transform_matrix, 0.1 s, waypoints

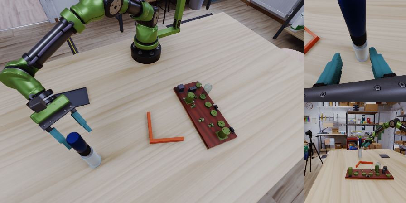R 371 -453 129, 70 26 -66, 34 -94 -1, 58. Camera 622 -380 588, -45 34 -83, 52 85 7
matrix: 0.624 0.345 0.701 0.371 0.225 -0.939 0.261 -0.453 0.748 -0.005 -0.663 0.129; gripper: 0.058

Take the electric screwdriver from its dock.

matrix: 0.630 0.344 0.696 0.377 0.229 -0.939 0.256 -0.459 0.742 -0.002 -0.671 0.130
